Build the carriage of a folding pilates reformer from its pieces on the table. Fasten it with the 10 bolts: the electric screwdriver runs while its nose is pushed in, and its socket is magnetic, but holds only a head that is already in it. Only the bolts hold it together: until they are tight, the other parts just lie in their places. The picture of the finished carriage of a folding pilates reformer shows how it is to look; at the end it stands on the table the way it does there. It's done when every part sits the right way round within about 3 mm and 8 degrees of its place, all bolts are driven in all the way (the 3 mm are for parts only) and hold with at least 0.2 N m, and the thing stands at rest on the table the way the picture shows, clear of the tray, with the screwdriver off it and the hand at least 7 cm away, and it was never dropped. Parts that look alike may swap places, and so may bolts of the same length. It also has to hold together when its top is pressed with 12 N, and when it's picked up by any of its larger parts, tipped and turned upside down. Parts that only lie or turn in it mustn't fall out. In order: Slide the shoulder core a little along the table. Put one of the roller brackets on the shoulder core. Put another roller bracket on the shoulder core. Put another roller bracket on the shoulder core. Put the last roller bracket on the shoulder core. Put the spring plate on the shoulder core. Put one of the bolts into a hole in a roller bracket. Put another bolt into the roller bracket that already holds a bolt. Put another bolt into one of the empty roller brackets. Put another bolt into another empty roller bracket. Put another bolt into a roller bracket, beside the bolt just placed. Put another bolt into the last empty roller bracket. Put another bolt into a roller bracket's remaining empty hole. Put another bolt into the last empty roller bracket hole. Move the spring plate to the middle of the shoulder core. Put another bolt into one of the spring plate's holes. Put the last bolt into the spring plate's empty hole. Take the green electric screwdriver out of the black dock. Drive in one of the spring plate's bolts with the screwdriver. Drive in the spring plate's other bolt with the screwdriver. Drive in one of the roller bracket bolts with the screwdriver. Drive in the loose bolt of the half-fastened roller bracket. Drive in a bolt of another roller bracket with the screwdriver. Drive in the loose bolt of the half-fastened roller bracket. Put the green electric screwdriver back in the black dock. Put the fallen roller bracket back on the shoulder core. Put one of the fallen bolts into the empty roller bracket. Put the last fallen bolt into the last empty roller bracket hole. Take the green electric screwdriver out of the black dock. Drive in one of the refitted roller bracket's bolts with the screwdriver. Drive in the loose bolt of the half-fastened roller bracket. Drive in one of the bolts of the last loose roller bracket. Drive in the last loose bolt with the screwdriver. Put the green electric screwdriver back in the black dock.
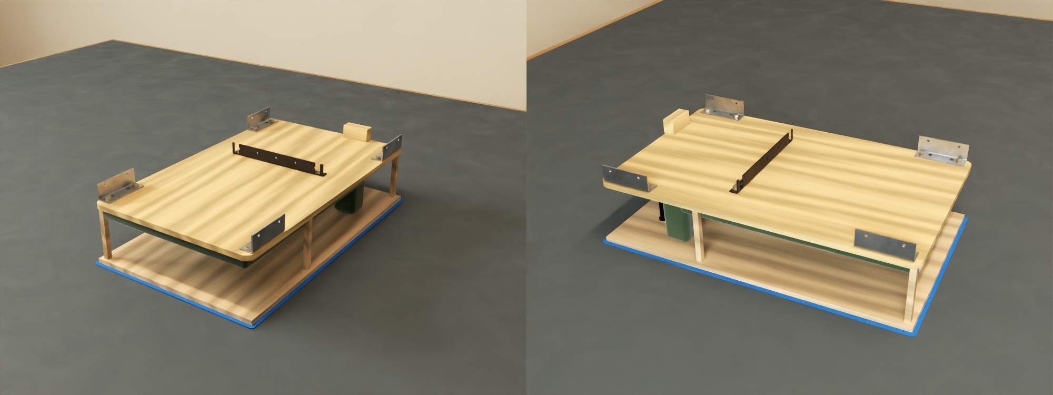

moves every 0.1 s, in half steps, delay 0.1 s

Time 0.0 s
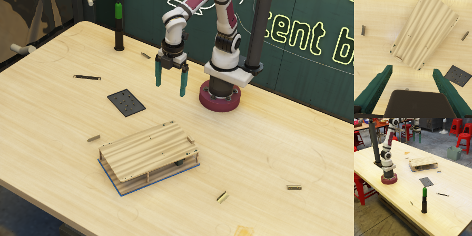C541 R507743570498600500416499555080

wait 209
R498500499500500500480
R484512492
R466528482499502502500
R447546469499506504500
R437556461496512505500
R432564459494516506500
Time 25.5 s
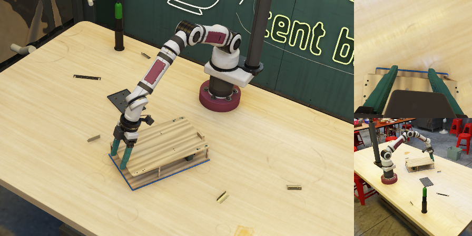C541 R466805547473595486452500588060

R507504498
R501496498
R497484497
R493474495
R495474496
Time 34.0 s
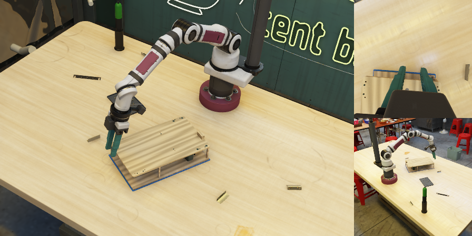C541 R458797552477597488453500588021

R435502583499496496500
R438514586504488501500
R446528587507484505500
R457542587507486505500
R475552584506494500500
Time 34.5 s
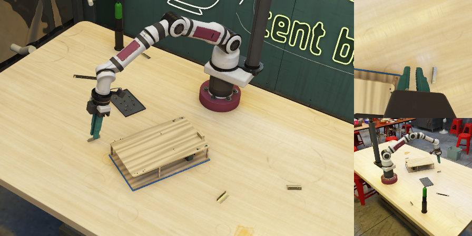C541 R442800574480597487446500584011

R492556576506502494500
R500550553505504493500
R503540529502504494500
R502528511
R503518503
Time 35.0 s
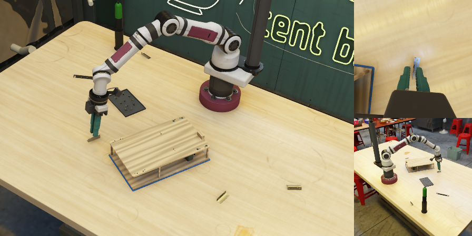C541 R440812588484598490446500584011

R502510501
hold
hold
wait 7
R498506499
R498514499
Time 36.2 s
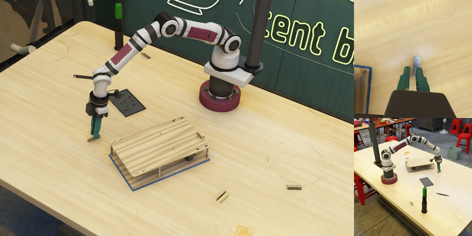C541 R440814588484598490446499584011

R498518499
R499518502500502500500
R499514502
R500510500
hold
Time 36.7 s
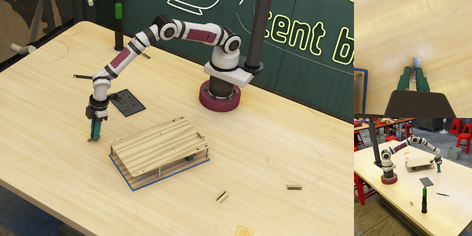C541 R440818588484598491447499585011

R500502500
R500500500500500500489
hold
hold
hold
hold
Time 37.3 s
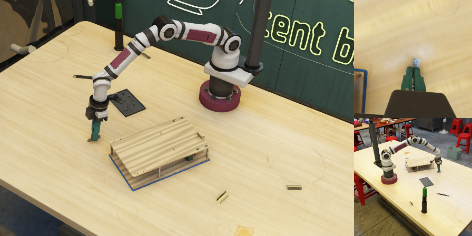C541 R440819588484598491447499585000

hold
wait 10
R500498500
R500496500
R500492500
R502488501
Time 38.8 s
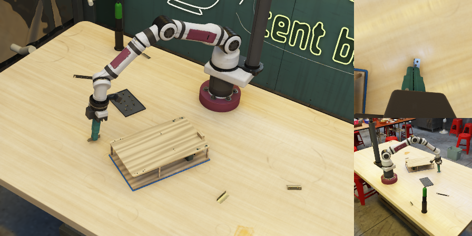C541 R440818588484598491447499585000

R503482499
R503478497
R512464485
R523446470
R537432456
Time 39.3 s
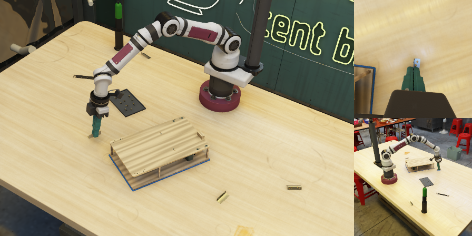C541 R442811586484598491447499585000

R546428446500502500500
R556434437
R561446430501502498500
R563462425501502498500
R566474421501504498500
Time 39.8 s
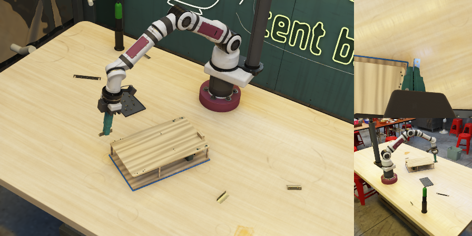C541 R455795570483598491448499586000

R569484418
R569494418499502497500
R569502418499502497500
R571508419498502499500
R570512421498502499500
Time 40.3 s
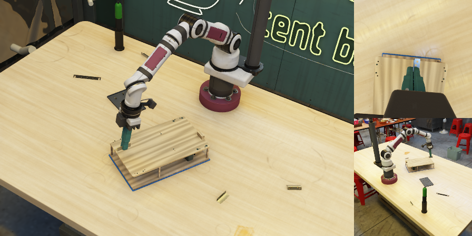C541 R473792549484598493451498587000

R566514421
R552520438
R534528459498500499500
R516528480
R505520491
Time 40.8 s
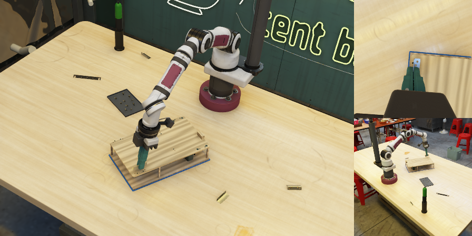C541 R486798534484598493452499588000

R501512496
R499508497
R500506500
R499504502
R500502500
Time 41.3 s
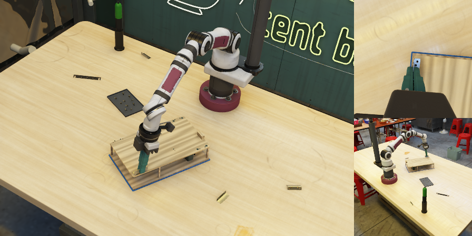C541 R486800533484598492452499588000

hold
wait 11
R500502500
R500504500
R500506500
hold
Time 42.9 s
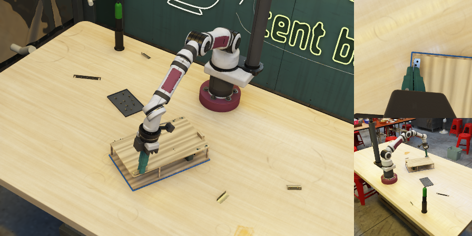C541 R486801533484598492452499588000

R500504500
R500504500
R500504500
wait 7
R500504500500500500514
R500504500500500500510
hold
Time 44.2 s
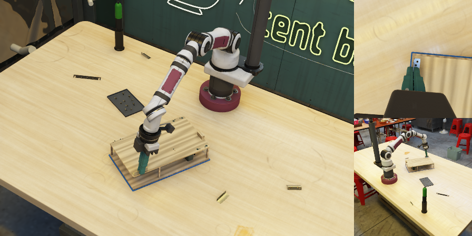C541 R486802533484598492452499588000

hold
hold
R500496500
R500492500
R500488500
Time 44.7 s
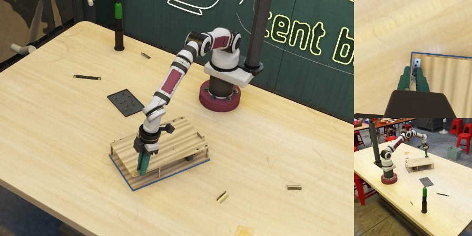C541 R486802533484598492452499588010

R500484500
R500482500
R500482500
R500488500
hold
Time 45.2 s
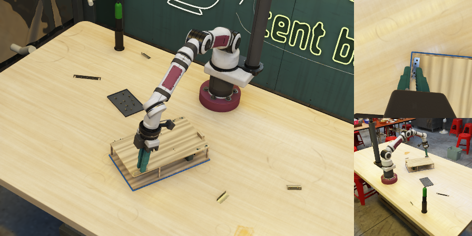C541 R486798533484598492452499588010

hold
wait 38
R500496500
R503488499
R516480497500500500511
R542480494501498498500
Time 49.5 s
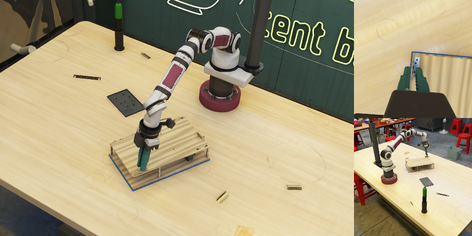C541 R487796533484598492452499588010

R567482492503496499500
R587486488503492497500
R596490487506490496500
R598494486506488494500
R599496484507486492500
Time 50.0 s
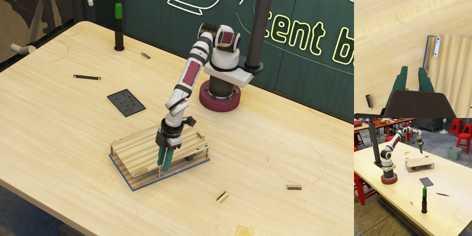C541 R504792531485599493447498585021

R599500484505486491500
R599506484505486491500
R598512486505486493500
R596520485505486493500
R592532486505486491500
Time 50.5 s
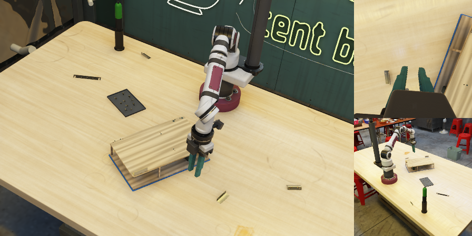C541 R531793526491600497436497577021

R588544486505488491500
R581556488503488492500
R570562489502488494500
R558562491502492494500
R542556494
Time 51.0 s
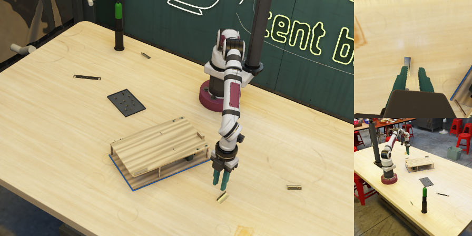C541 R552806523497600500428498569021

R525544496
R511528498
R503518499
R500510500
hold
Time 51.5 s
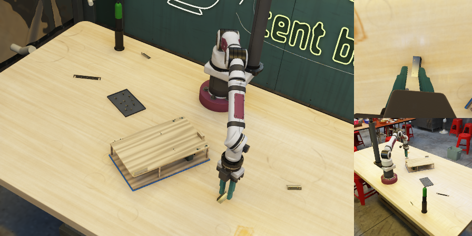C541 R557815522498600500428498569021

hold
hold
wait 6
R500504500
R500506500500498500500
R500508500
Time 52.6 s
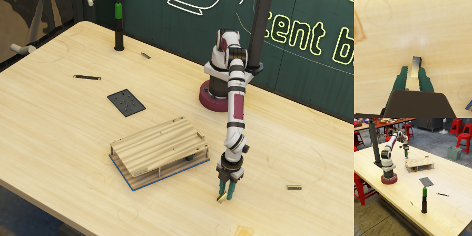C541 R557815522498600500428499569021

R500508500
R499506502
R497504503
R494504504
R494506504
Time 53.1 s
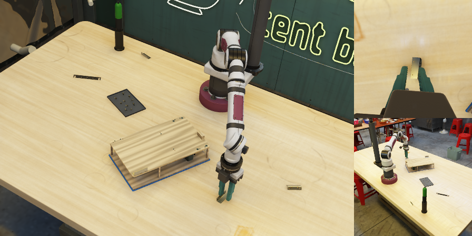C541 R556816523498600500427499568021

R494506504
R496506505
R497506503
R499504502
R500504500
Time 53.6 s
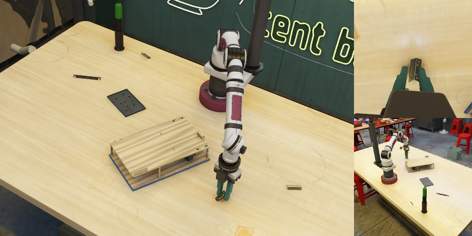C541 R555818524498600500427499568021

R500504500
R500506500
R500506500
hold
hold
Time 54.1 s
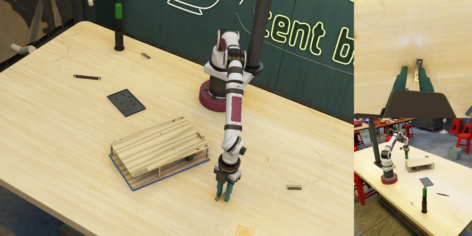C541 R555819524498600500427499568021

R500500500500500500479
hold
hold
hold
hold
hold
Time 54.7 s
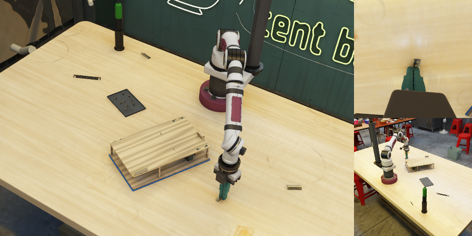C541 R555819524498600500427499568000

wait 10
R500498500
R500496500
R500492500
R500486500
R499482502
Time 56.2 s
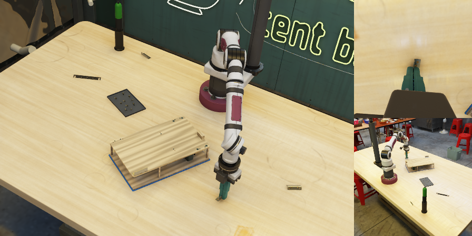C541 R555818524498600500427499568000

R498480506
R493474521500504500500
R484464539500506500500
R478458558500512500500
R470454572503518499500
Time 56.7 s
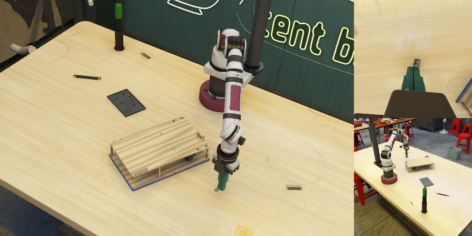C541 R553811529498600499429499570000

R468456580503522499500
R467458582503522499500
R467462582502522501500
R466464584504522501500
R467470582504520499500
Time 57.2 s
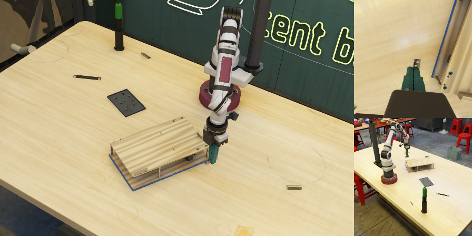C541 R545800550499600499444500583000

R468478578504516499500
R478496558
R488514534
R495520515
R498516506
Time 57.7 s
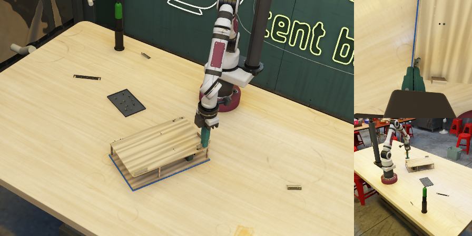C541 R539798564499600500451499587000

R500510500
R500508500
R500506500
hold
hold
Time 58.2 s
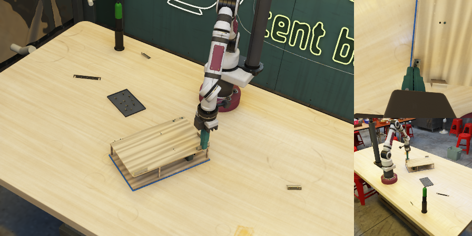C541 R539801564499600501451499587000

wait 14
R500502500
hold
R500504500
R500504500
R500506500
hold
